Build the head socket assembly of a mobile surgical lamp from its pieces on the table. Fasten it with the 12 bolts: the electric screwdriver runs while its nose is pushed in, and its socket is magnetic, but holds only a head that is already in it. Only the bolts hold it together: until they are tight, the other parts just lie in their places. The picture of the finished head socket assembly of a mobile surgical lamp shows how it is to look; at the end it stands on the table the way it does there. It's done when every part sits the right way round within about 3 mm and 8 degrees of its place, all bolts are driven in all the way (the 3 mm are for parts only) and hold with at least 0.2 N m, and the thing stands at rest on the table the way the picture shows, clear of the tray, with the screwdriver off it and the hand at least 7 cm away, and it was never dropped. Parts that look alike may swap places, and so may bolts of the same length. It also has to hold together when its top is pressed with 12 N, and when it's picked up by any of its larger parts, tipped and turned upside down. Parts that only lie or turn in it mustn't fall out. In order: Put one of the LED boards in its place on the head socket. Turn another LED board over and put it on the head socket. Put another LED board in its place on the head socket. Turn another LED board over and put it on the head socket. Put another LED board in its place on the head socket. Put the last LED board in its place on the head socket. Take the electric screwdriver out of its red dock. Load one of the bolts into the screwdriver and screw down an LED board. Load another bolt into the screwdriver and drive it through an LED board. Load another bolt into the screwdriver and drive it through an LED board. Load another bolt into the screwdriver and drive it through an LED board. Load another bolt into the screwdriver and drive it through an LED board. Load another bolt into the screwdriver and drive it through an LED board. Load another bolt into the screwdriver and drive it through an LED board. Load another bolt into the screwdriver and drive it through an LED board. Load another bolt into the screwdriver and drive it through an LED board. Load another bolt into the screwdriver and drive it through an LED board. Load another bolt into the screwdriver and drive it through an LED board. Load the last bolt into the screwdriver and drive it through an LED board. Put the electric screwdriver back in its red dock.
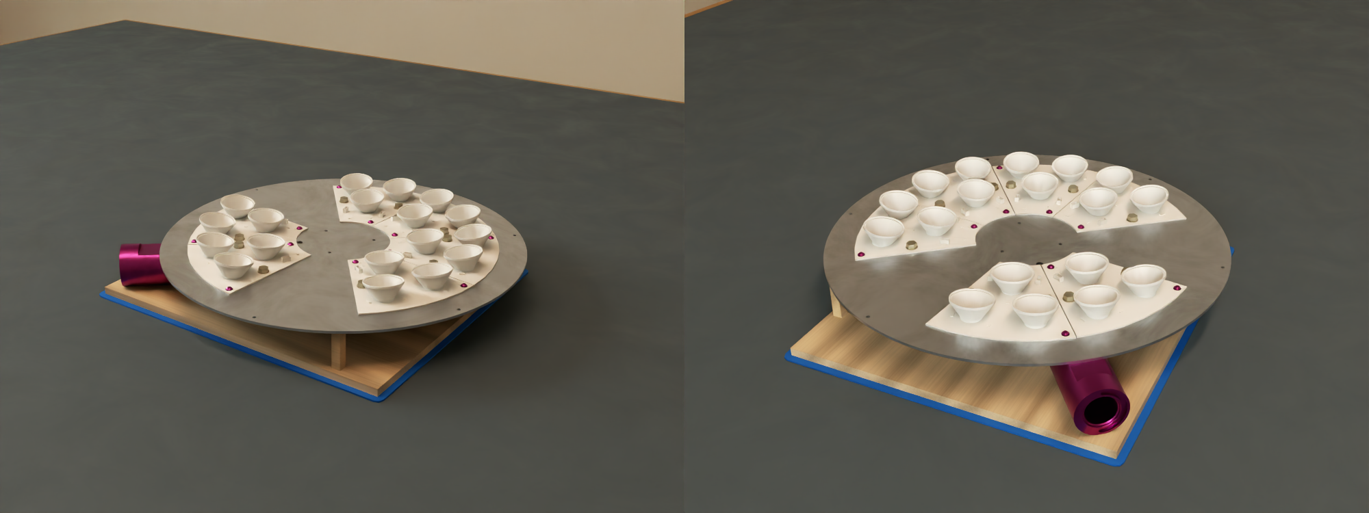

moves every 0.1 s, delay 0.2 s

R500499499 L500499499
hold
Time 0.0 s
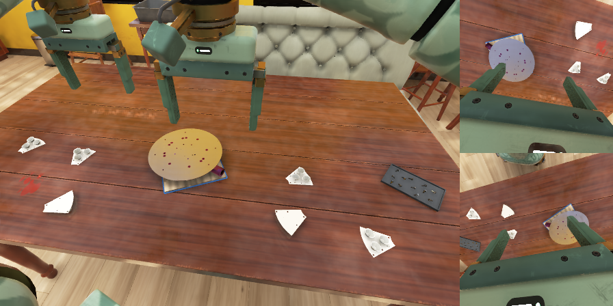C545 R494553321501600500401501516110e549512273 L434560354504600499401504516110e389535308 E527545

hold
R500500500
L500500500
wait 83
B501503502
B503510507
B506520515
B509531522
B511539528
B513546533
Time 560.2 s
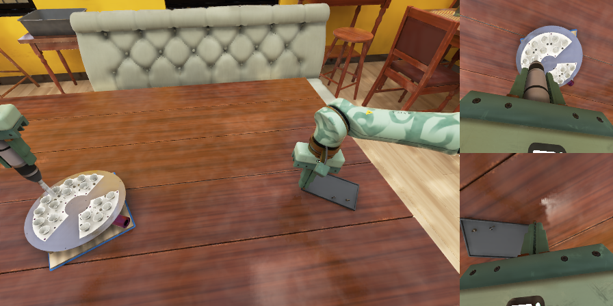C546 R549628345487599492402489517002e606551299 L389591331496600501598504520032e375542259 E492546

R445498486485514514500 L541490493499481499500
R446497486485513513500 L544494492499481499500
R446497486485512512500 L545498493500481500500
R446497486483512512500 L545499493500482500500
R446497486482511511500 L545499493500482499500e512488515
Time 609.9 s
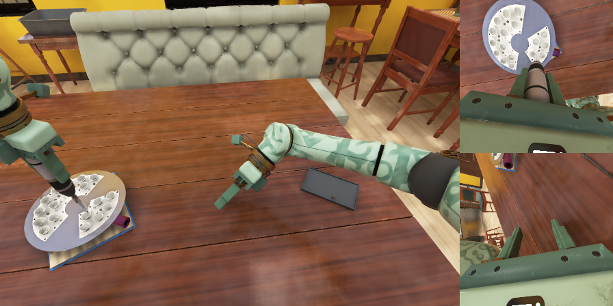C546 R498625326435564460530570565056e587569304 L412589319498600501597502475032e375547258 E492546

R552503507483538472500 L462502498500483501500
R553503507485540473500 L474503499501488500500
R554502507487541473500 L486503499501493500500
R554501506489543475500 L494502499500497501500
R554501507491545477500
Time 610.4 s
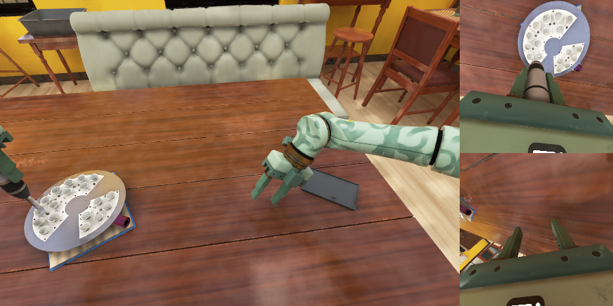C546 R528625329455586476589544491056e606555299 L389591318497600501599503511032e370546248 E492546

R554501508494546478500 L501498500500500500500
R554501507496546479500 L501498500
R551501507498544482500
R545504507500540484500
R536507506501532488500
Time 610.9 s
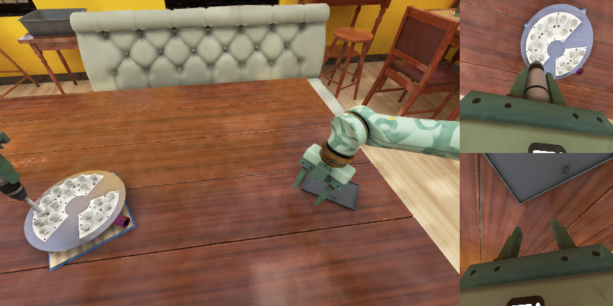C546 R553626333477597492565509424056e615549292 L388591318497600500599503513032e370546248 E492546

R524510504501522492500e503499498
R514510502500512495500
R505508501
R501505500500501499500
hold
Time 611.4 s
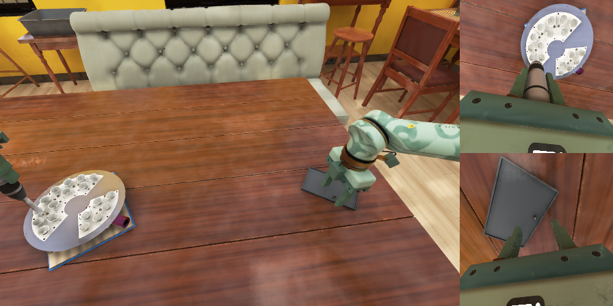C546 R569630336494600500519501402056e619548288 L388591318497600500599503513032e370546248 E492546

hold
R500500499
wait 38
L500499499
L500502499
L501505500
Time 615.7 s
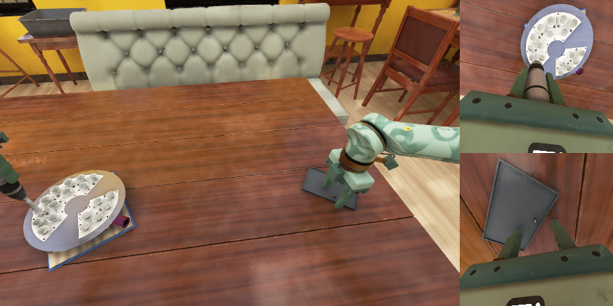C546 R569631336495600500519500402056e619549288 L388591318497600500599503513032e370546248 E492546

L500506500
L500505500
L500503499
L500502499
hold
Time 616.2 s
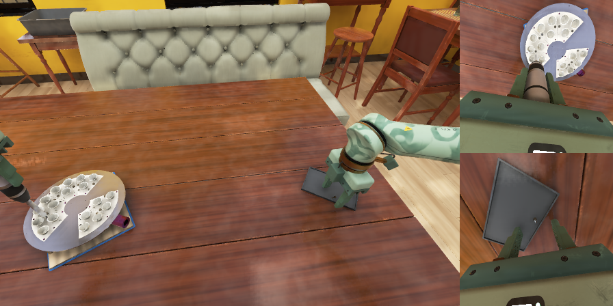C546 R569631336495600500519500402056e619549288 L388594318497600500599503513032e370548248 E492546

L500499500
L500499500
L499499499
L500499498
L501499497
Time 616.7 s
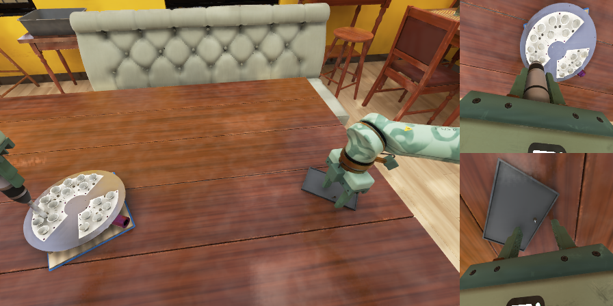C546 R569631336495600500519501402056e619549288 L388595318497600500599503513032e370548248 E492546

L502499498
R501499499500500500460 L502498500
R501500500500500500460 L501498501
R501500500500500500460 L499499501
R502501500500500500480
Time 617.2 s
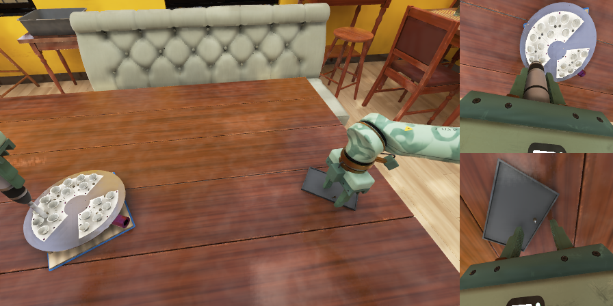C546 R569631336495600499519500402035e619549288 L388595318496600501599504513032e370548247 E492546

R504501499 L500499499
R505501500
R504501500
R503501500 L500499499
hold
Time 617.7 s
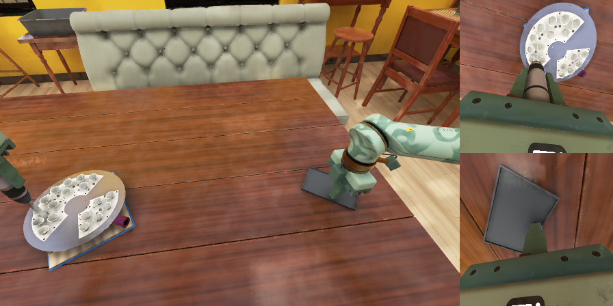C546 R571632337495600499518500402000e619549288 L388595318497600501599503513032e370548247 E492546

R501501500
R501502500
R503502500
R506502501
R508502502
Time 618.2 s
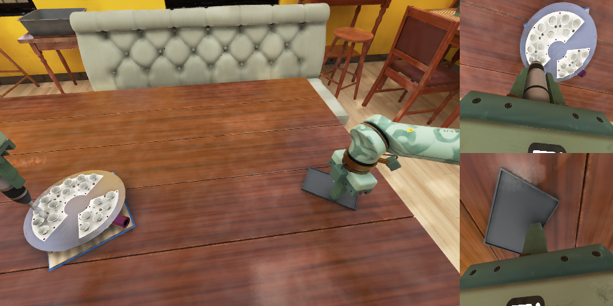C546 R572632337495600499519500402000e620549288 L388595318497600501599503513032e370548247 E492546

R508502503
R508502502
R509502501
R509502501
R508502502
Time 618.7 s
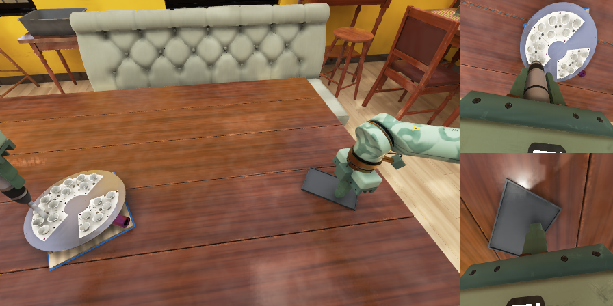C546 R575632338495600499519500402000e620549287 L388595318497600501599503513032e370548247 E492546

R505502501
R503501500
R502500500
R500498499
R497496499
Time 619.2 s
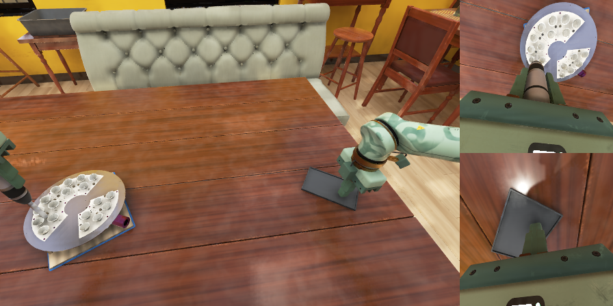C546 R578632339495600499518500402000e621549286 L388595318497600501599503513032e370548247 E492546

R493496499501500500540
R492497498500500500540
R493499497500500500540
R495499498500500500516
hold
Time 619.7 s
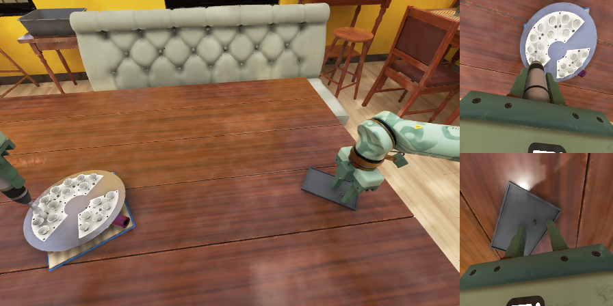C546 R575631338495600500519501402052e620548287 L388595318497600501599503513032e370548247 E492546

hold
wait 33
R501500500500500500460
R501500500500501500460
R500500499500502500460
R500500499500503500480
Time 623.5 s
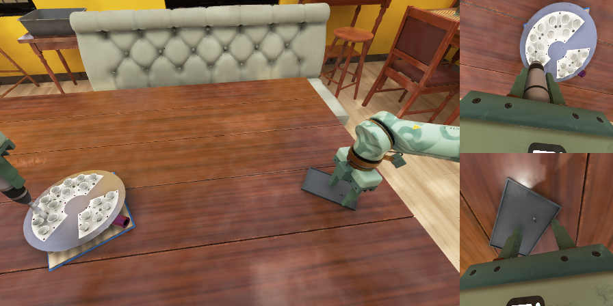C546 R574631338495600500518500402051e620549287 L388595318497600500599503513032e370548247 E492546

R501501500500504500500
R501502501501504500500
R500503501501504500500
R500502500
R500501500500501500500
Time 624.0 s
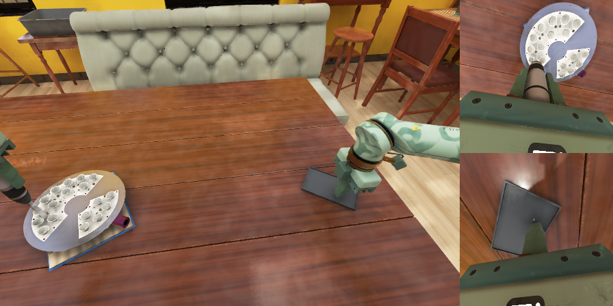C546 R574632339495600500513501401000e620549287 L388595318497600500599503513032e370548247 E492546

hold
R501498499
R501496499
R501495500
R501496500 L501500499
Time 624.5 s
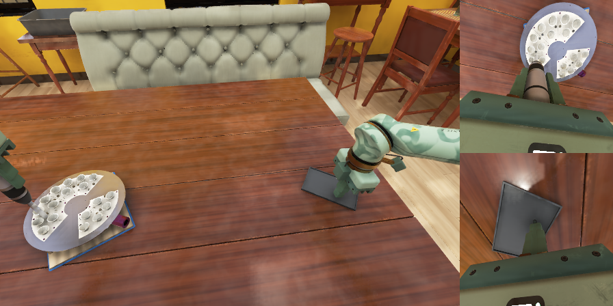C546 R574633339495600500510501401000e620549287 L388595318497600500599503513032e370548247 E492546

R500498499500500500540 L501501499
R500499499500500500540 L500502499
R500499500500500500537 L500503499
L499504499
L499504500
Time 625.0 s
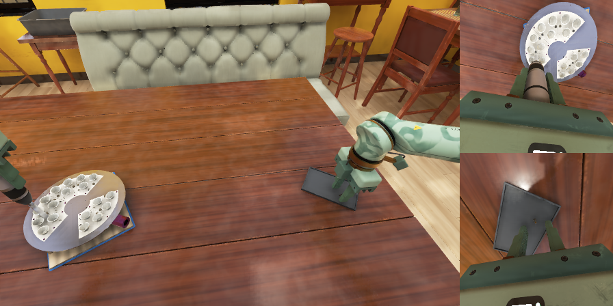C546 R575631339495600500510501401040e620549287 L388596318496600501599504513032e370548247 E492546

L500504499
hold
L501503499
L501503500
L500503500
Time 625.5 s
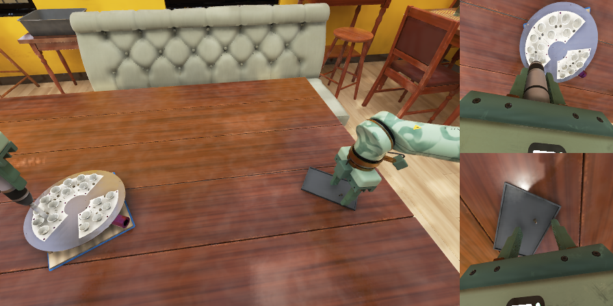C546 R575631339495600500510501401056e620549287 L388597318496600501599504513032e369549247 E492546

L499503500
hold
L500503499
hold
L500503499
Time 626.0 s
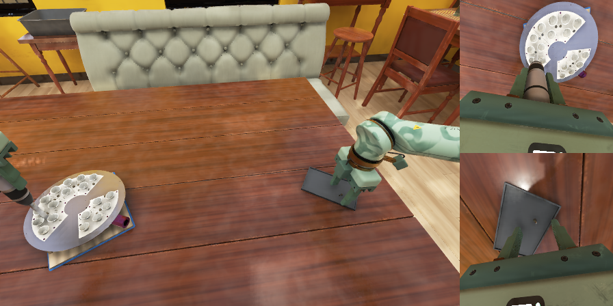C546 R575631339495600500510501401056e620549287 L388597319497600501599503513032e370549247 E492546

hold
hold
hold
L500503500
hold
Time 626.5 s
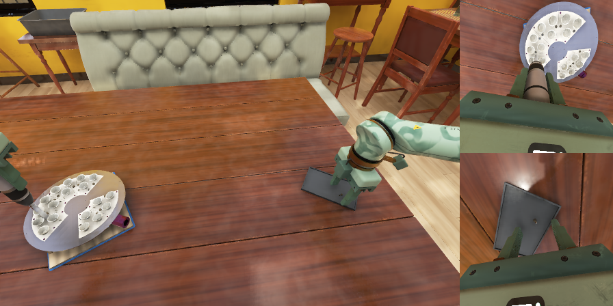C546 R575631339495600500510501401056e620549287 L388597318496600501599503513032e370549247 E492546

hold
L500503499
hold
L500503499
hold
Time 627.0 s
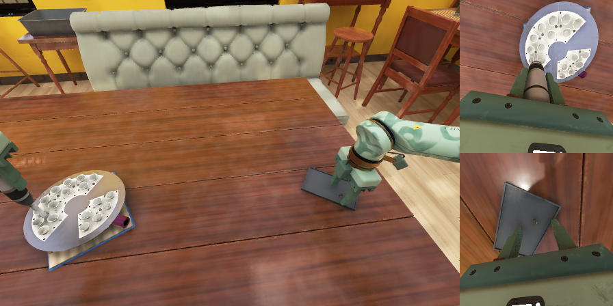C546 R575631339495600500510501401056e620549287 L388597318496600501599503513032e370549247 E492546

L500504499
hold
hold
hold
hold
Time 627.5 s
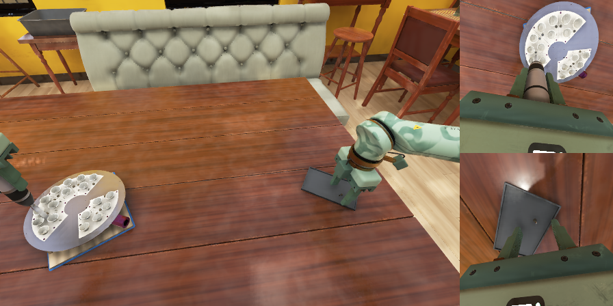C546 R575631339495600500510501401056e620549287 L388597318496600501599504513032e370549247 E492546

hold
hold
hold
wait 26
R500500499500500500460
R500500499500499500460
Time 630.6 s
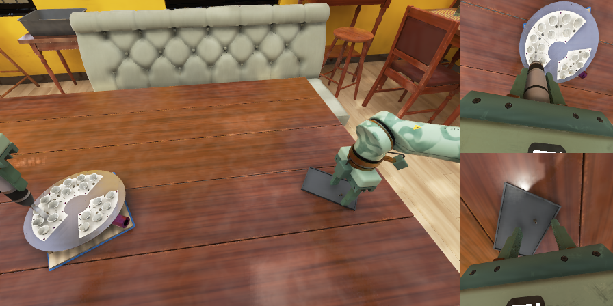C546 R575631339495600500510501401056e620549287 L388597318496600501599503513032e370549247 E492546

R500500500500498500465
R499501500500496500500
R499502499500495500500
R499503499500496500500
R499504499500497500500
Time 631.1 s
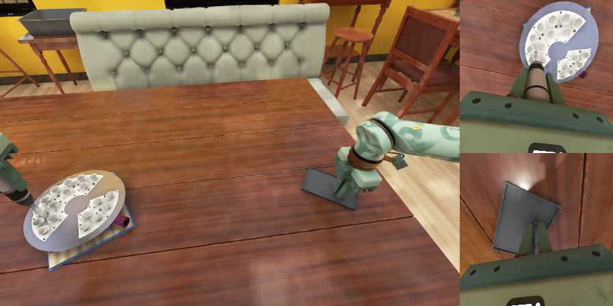C546 R574632339495600500513501401008e620549287 L388597318496600501599503513032e370549247 E492546

R499504499500498500500
R500504500
R500503500
R500502500
hold
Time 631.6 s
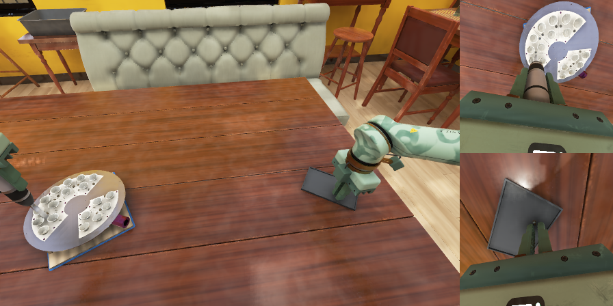C546 R574634338495600500518501402008e620550287 L388597318496600501599503513032e370549247 E492546

hold
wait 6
R500501500500500500503
R500501500500500500503
R500501499500500500497
R500501499
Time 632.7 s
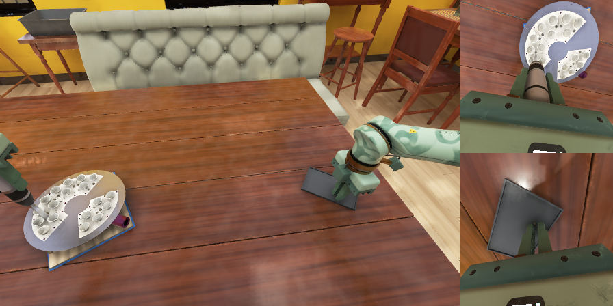C546 R574634339495600500518501402011e619550287 L388597318496600501599503513032e370549247 E492546

hold
hold
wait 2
R500501500500500500495
hold
hold
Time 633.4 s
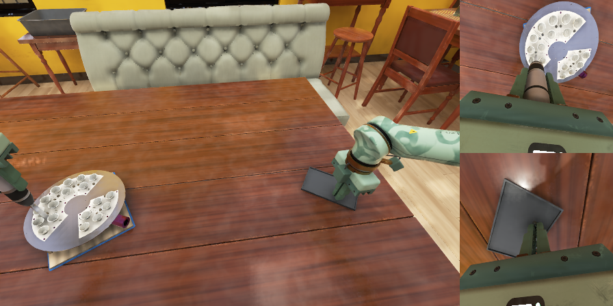C546 R574634338495600500518501402004e620550287 L388597318496600501599503513032e370549247 E492546

hold
hold
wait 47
R500500500
R499497500500499500500 L500502500
R496492499500496501500 L500500500
